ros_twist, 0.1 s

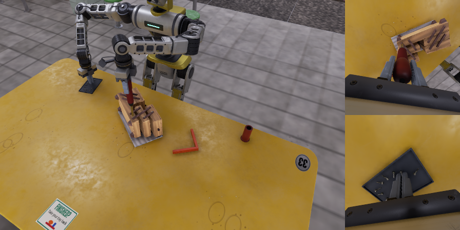R 315 -385 15, 0 0 -100, -98 19 0, 2. L 540 124 334, 1 -1 -100, -94 -34 -1, 34. Base. Camera 1148 668 1008, -60 -32 -73, -47 88 0

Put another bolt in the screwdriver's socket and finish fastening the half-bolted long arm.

right_twist: {linear: {x: 0.000, y: 0.000, z: 0.000}, angular: {x: 0.00, y: 0.00, z: 0.00}}
right_gripper: {position: 0.000}
left_twist: {linear: {x: 0.000, y: 0.000, z: 0.000}, angular: {x: 0.00, y: 0.00, z: 0.00}}
left_gripper: {position: 0.000}
cmd_vel: {linear: {x: 0.000, y: 0.000}, angular: {z: 0.00}}
